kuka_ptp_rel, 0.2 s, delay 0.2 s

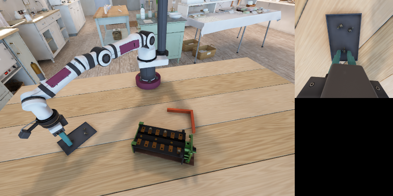R joints 48 81 23 -27 90 160, 385 -430 19, -1 1 -100, 82 57 0, 21. Camera 762 -117 539, -74 10 -66, 17 98 -4

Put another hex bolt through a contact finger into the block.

GRIP(0.2)
